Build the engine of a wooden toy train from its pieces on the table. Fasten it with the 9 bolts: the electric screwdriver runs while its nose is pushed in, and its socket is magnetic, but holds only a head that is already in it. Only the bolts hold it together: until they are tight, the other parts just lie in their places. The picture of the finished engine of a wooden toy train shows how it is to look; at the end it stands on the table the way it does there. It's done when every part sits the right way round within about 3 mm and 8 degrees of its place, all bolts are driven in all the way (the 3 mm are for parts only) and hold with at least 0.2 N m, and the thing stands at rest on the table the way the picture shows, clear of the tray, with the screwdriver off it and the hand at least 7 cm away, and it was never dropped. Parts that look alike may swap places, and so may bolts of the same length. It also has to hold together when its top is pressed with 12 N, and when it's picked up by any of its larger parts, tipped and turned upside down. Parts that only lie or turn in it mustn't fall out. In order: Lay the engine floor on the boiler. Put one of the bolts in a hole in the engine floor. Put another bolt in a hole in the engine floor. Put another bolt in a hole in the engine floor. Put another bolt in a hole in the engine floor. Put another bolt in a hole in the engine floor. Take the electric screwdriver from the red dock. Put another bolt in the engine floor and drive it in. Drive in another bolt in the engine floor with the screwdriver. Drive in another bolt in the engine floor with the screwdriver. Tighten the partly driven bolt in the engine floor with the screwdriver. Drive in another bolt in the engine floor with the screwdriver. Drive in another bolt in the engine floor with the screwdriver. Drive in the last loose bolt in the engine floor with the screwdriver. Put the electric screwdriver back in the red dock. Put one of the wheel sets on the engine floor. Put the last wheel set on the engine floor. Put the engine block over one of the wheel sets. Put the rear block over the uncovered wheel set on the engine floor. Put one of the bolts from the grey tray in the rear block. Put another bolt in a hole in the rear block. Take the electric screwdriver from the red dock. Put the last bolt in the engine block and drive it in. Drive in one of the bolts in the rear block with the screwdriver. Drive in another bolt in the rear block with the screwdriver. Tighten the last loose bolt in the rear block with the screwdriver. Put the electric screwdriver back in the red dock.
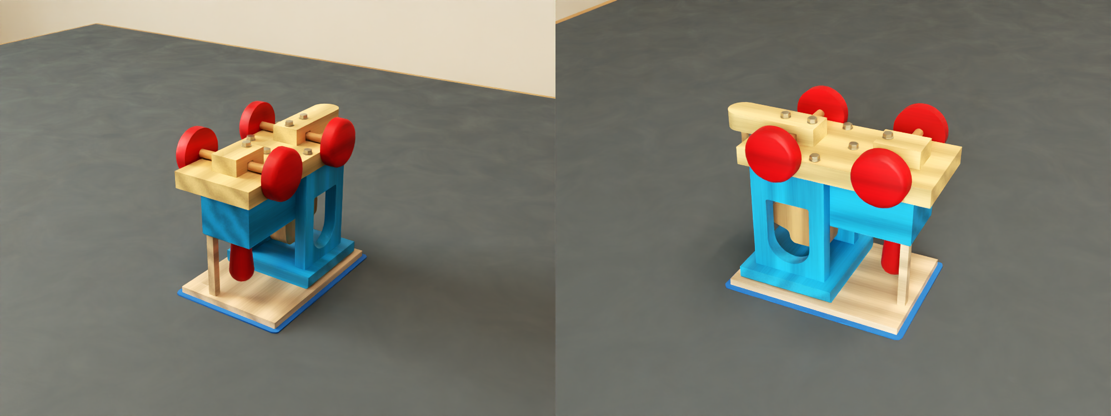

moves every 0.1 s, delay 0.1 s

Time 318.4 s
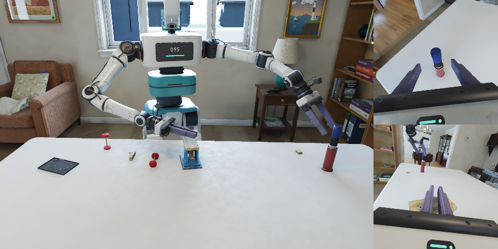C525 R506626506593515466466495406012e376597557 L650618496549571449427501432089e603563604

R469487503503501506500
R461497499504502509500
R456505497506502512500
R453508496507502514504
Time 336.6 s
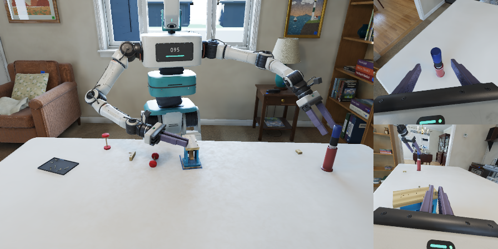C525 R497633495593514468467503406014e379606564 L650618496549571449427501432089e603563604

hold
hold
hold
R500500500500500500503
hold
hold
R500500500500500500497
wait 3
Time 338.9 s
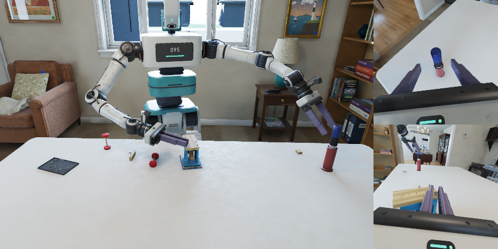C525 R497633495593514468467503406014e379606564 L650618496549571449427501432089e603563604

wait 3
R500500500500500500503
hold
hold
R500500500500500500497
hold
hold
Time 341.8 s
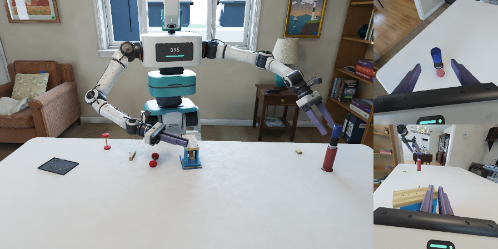C525 R497633495593514468467503406014e379606564 L650618496549571449427501432089e603563604

R500500500500500500503
R500500500500500500497
hold
hold
hold
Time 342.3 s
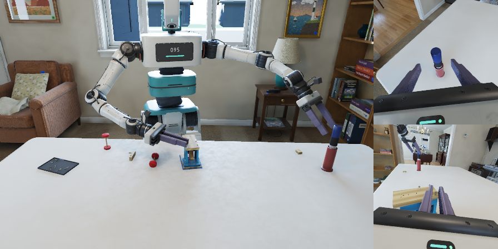C525 R497633495593514468467503406014e379606564 L650618496549571449427501432089e603563604

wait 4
R500500500500500500503
hold
hold
R500500500500500500497
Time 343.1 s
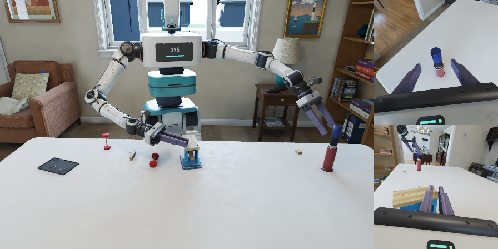C525 R497633495593514468467503406017e379606564 L650618496549571449427501432089e603563604

hold
hold
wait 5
R500500500500500500503
hold
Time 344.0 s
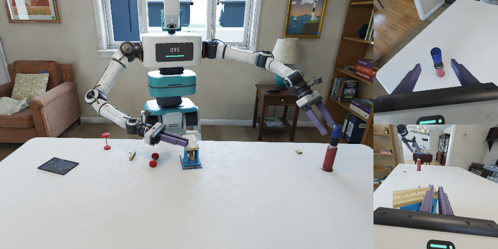C525 R497633495593514468467503406014e379606564 L650618496549571449427501432089e603563604

hold
R500500500500500500497
hold
hold
hold
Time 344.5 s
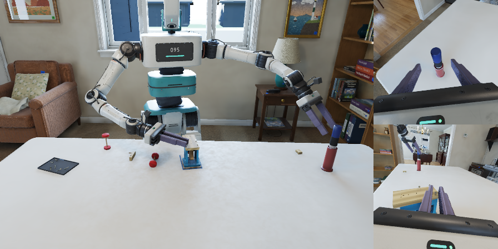C525 R497633495593514468467503406014e379606564 L650618496549571449427501432089e603563604

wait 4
R500500500500500500503
hold
hold
R500500500500500500497
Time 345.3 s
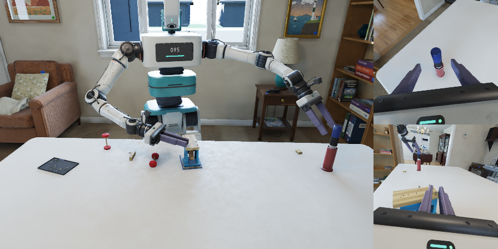C525 R497633495593514468467503406017e379606564 L650618496549571449427501432089e603563604

hold
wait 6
R500500500500500500503
hold
hold
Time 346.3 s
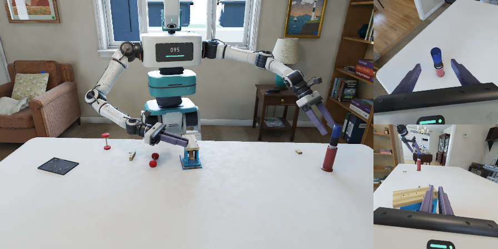C525 R497633495593514468467503406014e379606564 L650618496549571449427501432089e603563604

hold
R500500500500500500497
hold
hold
hold
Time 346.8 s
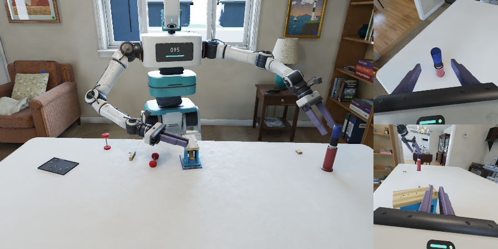C525 R497633495593514468467503406015e379606564 L650618496549571449427501432089e603563604

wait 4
R500500500500500500503
hold
hold
hold
R500500500500500500497
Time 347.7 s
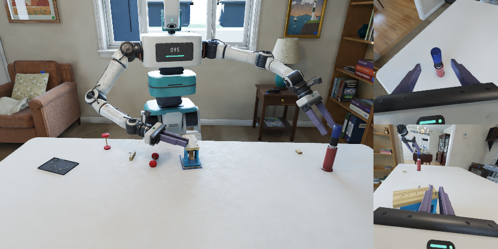C525 R497633495593514468467503406017e379606564 L650618496549571449427501432089e603563604

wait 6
R500500500500500500503
R500500500500500500503
R500500500500500500503
R500500500500500500503
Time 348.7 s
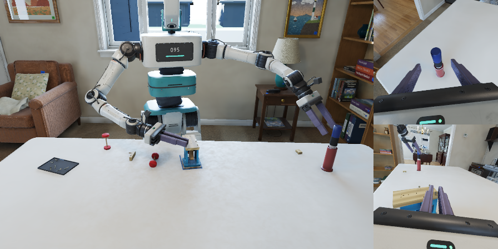C525 R497633495593514468467503406014e379606564 L650618496549571449427501432089e603563604

R500500500500500500497
hold
hold
hold
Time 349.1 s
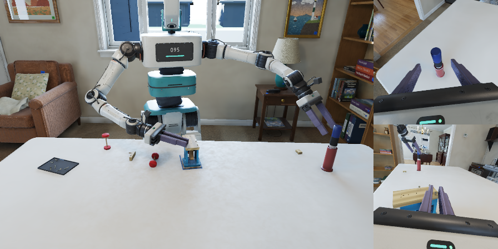C525 R497633495593514468467503406015e379606564 L650618496549571449427501432089e603563604

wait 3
R500500500500500500503
hold
hold
R500500500500500500497
hold
hold
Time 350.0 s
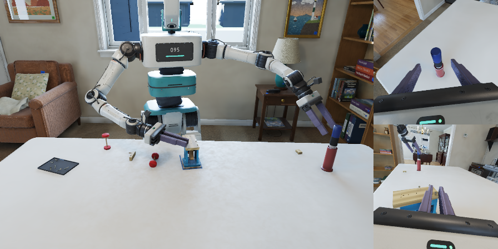C525 R497633495593514468467503406018e379606564 L650618496549571449427501432089e603563604

hold
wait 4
R500500500500500500503
hold
hold
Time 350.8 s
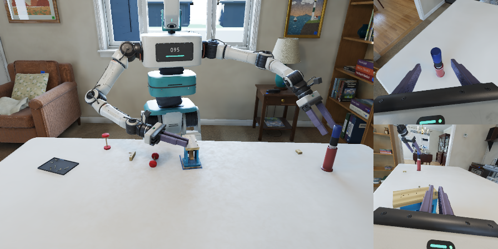C525 R497633495593514468467503406017e379606564 L650618496549571449427501432089e603563604

R500500500500500500497
hold
hold
hold
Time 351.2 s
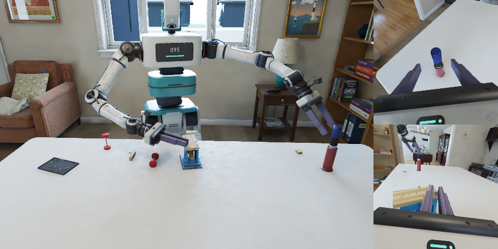C525 R497633495593514468467503406014e379606564 L650618496549571449427501432089e603563604

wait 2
R500498500
R500495500500500500503
R499490500500500500503
R496485502501500500503
R488482504503501500495
